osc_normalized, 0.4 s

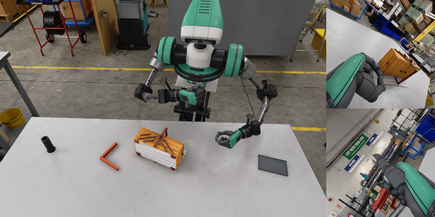R 442 88 426, -62 76 21, 79 60 14, 0, tips 68 94 80, 21 33 68, 5 30 59, -11 27 55, -27 34 66. L 483 169 130, -10 -96 -27, -100 10 0, 0, tips 18 -41 106, 19 -53 107, 7 -45 63, -10 -43 56, -22 -42 51. Base. Camera 1273 101 1053, -70 -19 -69, -26 97 -1

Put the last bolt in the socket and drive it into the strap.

[0.010, 0.010, -0.142, -0.004, 0.000, -0.059, 1.00, 0.000, 0.000, 0.000, 0.000, 0.000, 0.000, 0.000, 0.000, 0.000, 0.000, 0.000, 0.000, 0.000, 0.000, 0.000, 0.004, -0.484, 0.133, -0.543, 0.042, 0.000, 1.00, 0.000, 0.000, 0.000, 0.000, 0.000, 0.000, 0.000, 0.000, 0.000, 0.000, 0.000, 0.000, 0.000, 0.000, 0.000, 0.000, 0.000, 0.000]
